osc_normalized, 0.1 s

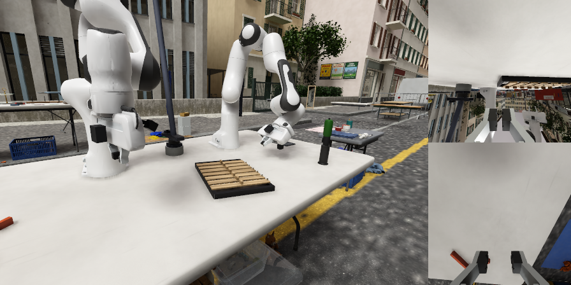R 482 -402 191, 0 0 -100, 99 17 0, 30. L 356 332 89, -22 -75 -63, 96 -27 -1, 6. Camera 1008 -523 355, -76 61 -25, 62 78 2

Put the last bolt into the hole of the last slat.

[0.000, 0.001, 0.000, 0.000, 0.000, 0.000, 0.26, 0.011, -0.145, -0.011, -0.070, 0.026, -0.017, 0.87]
